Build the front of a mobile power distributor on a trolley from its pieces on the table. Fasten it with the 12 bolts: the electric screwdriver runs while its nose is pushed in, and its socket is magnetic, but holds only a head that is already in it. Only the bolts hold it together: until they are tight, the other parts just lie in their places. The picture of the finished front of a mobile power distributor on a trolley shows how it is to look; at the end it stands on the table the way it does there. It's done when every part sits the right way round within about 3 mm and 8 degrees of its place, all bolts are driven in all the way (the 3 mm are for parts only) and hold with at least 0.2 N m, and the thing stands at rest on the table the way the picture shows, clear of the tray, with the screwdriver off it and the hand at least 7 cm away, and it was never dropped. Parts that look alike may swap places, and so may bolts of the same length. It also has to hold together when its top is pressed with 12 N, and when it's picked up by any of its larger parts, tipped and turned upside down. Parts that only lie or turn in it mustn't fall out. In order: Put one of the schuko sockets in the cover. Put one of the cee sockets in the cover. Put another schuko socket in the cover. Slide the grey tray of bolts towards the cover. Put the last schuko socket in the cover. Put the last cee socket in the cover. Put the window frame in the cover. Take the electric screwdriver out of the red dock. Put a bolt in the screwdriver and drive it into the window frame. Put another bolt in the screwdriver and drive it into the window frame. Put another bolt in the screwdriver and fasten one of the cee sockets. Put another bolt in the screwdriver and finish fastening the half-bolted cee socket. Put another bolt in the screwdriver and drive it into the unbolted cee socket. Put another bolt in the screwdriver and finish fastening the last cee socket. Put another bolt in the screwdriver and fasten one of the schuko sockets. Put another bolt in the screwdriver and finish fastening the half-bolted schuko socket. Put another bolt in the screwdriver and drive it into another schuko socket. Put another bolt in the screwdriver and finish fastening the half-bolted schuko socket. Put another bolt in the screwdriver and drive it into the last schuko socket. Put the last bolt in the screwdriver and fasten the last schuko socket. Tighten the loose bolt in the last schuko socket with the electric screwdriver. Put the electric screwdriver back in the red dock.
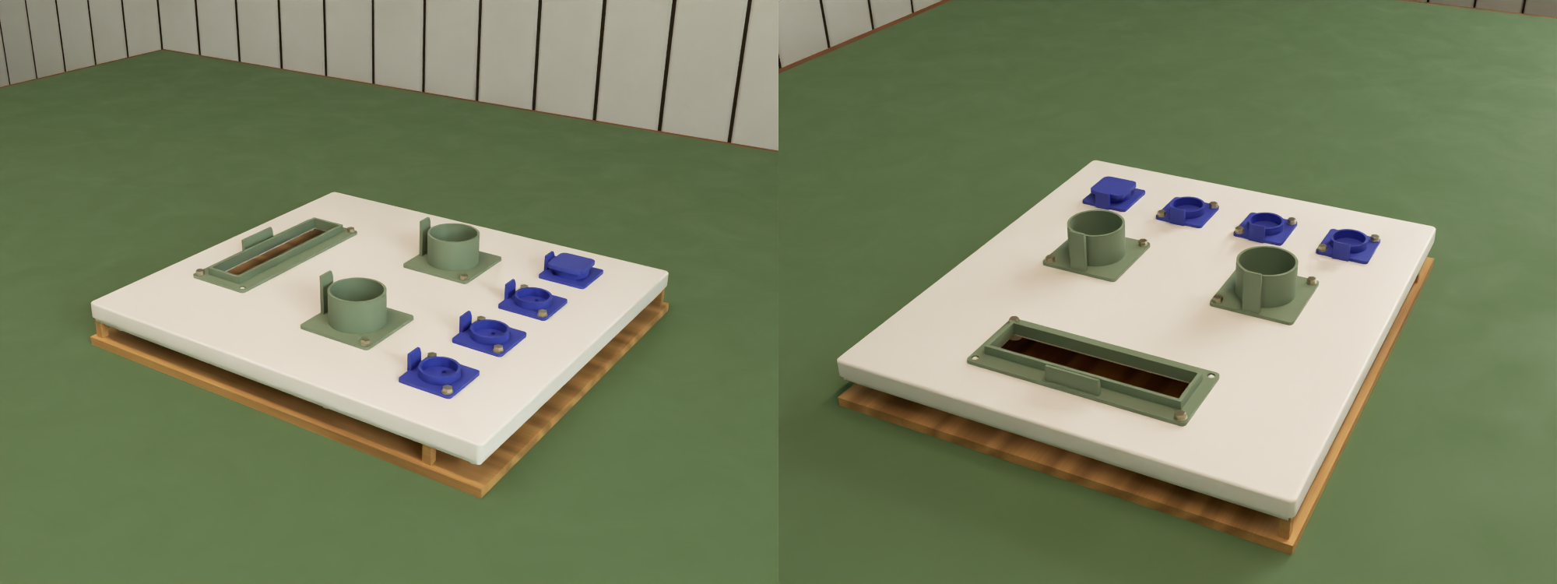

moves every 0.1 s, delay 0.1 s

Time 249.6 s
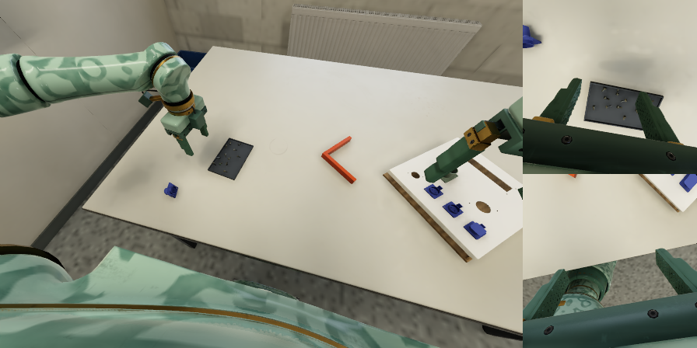C558 R572561283501600499596499473110e628518239 L452604342499600501539499592069e384538304 E515558

L465494471
L465500469
L466502469
L470503472
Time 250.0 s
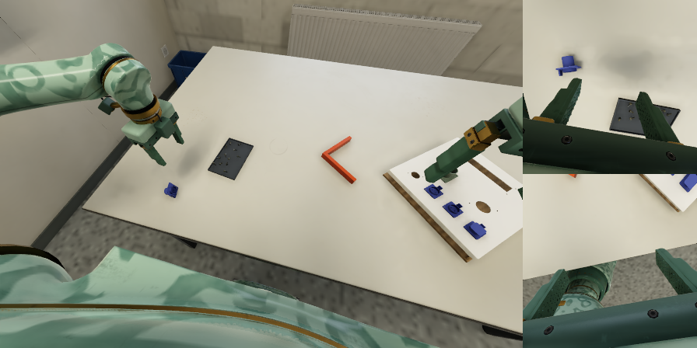C558 R572561283501600499596499473110e628518239 L437602329499600501539500592069e371536288 E515558

L476502476
L482501481
L490500489
hold
